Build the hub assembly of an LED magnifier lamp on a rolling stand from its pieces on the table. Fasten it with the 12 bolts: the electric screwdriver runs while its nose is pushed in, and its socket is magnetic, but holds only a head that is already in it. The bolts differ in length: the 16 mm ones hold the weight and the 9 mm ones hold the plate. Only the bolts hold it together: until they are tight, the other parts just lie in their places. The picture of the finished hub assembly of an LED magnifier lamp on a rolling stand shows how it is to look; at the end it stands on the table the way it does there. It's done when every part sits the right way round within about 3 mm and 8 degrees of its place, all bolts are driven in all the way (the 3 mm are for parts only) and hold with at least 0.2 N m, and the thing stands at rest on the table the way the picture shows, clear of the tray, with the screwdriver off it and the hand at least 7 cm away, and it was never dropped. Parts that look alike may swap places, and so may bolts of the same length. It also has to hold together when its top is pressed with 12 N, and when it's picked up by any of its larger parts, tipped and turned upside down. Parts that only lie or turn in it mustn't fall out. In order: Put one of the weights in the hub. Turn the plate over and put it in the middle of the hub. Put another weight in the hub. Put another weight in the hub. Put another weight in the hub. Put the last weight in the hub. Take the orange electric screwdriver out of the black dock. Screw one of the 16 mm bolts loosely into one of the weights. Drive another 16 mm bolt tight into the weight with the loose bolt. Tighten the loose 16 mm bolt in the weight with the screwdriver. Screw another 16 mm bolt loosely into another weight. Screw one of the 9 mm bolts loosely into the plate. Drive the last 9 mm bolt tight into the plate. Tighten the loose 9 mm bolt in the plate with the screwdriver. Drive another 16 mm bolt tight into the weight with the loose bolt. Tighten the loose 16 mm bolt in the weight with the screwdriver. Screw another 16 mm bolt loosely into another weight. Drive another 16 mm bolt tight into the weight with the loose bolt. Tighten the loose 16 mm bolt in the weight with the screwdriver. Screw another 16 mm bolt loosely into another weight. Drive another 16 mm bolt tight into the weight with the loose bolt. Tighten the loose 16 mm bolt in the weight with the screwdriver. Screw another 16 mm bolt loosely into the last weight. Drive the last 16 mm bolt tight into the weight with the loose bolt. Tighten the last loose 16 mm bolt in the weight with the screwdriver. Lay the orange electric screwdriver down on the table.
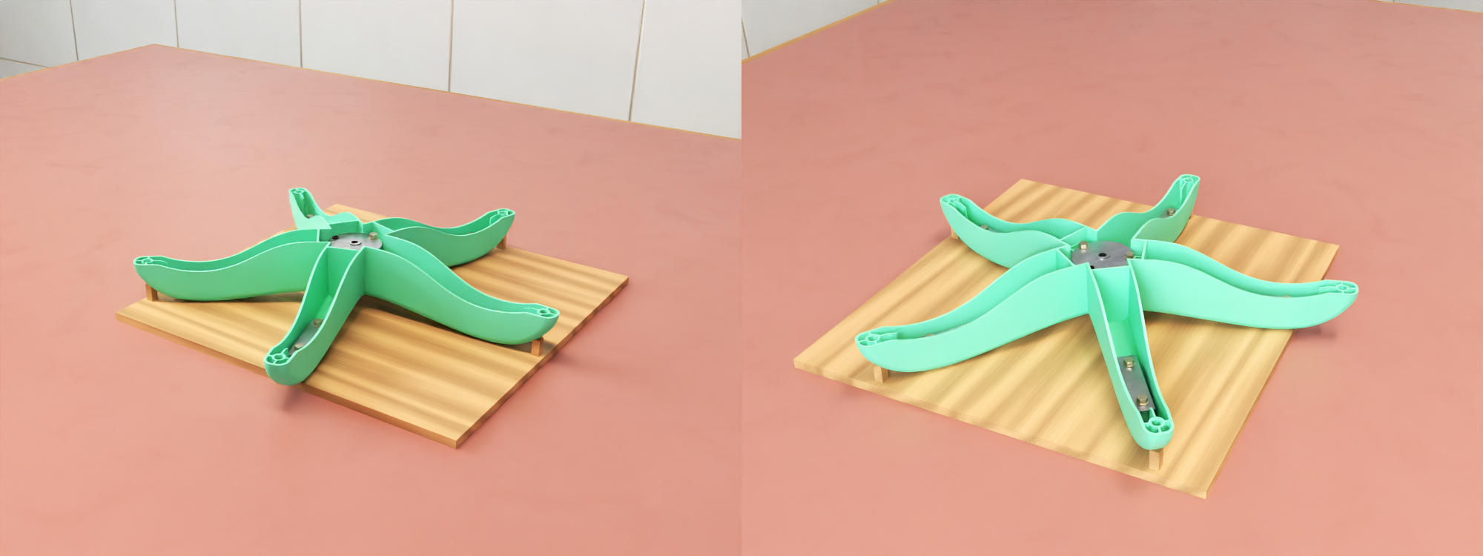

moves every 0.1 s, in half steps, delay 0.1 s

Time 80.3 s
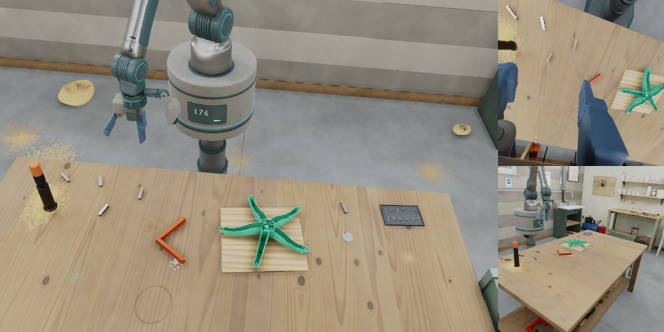C545 R429734513500600501600500495090e455598570

R502498502
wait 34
E506503
E526514
E556530
E580543
E587547
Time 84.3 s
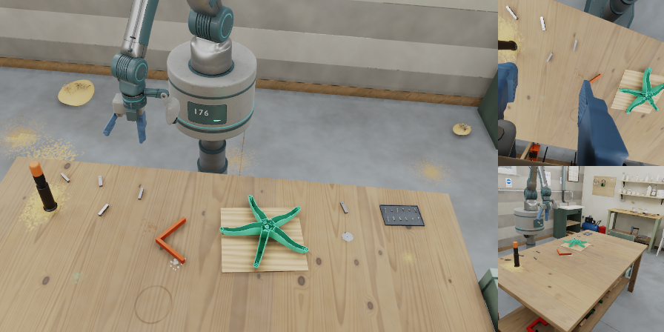C545 R429734513500600501600500495090e455598570

E570538
hold
hold
hold
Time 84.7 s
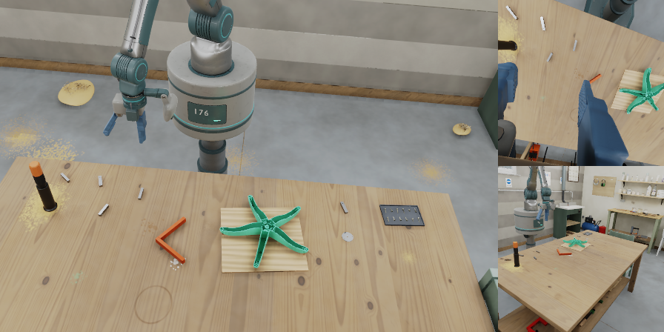C545 R429734513500600501600500495090e455598570

hold
hold
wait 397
R502496502
R508490504502496502500
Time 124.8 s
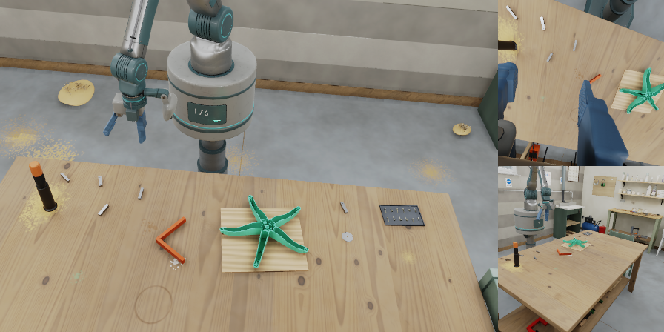C545 R429734513500600501600500495090e455598570

R516482505504492502460
R530486507506486502460
R538500509510478504460
R548514510514472506500
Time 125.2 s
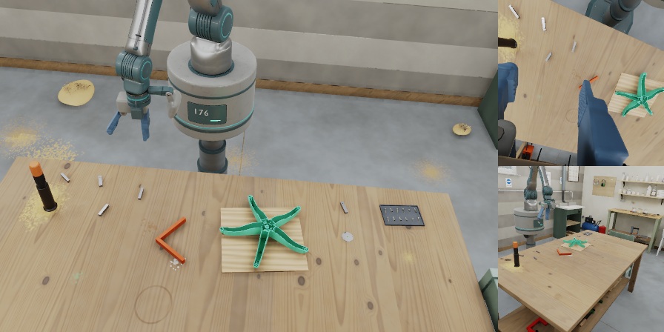C545 R433732514499600504600501502078e457597571

R552520510516468507464
R555520509516466506500
R557518511515466506500
R559520513517466508500
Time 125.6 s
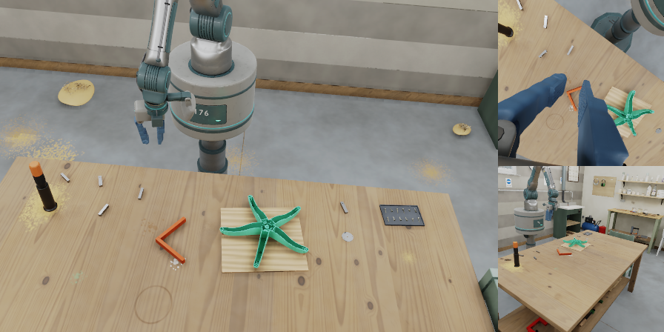C545 R443737515492599514597504526026e463598566

R557522512516466509500
R556522511514466509500
R553520509514466508500
R550518511514466509500
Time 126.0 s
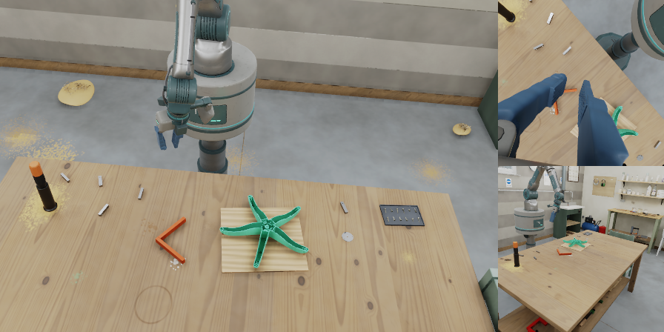C545 R455741517481596521587507549026e471601559

R546518508513466510500
R547518509512466510500
R546520509511466508500
R548520509511466509500
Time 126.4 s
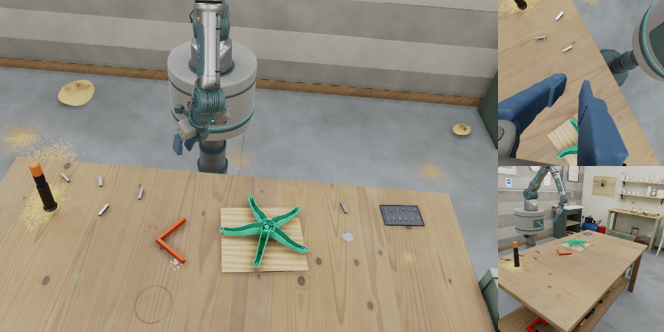C545 R465746518468592524571507570026e480605554

R547520509510466510500
R546518506511466512500
R545518505510464512500
R545518505508464511500
